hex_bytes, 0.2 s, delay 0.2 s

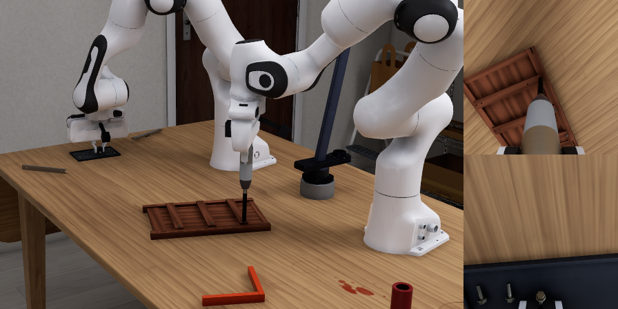R -434 750 2365, 0 100 0, -91 0 -41, 2. L 46 564 1756, 0 100 0, -19 0 -98, 32. Camera 774, 0 31 95, 100 -2 0

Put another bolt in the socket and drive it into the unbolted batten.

9B17ED75B82687C7D1FFF7FF800800800800800FEB
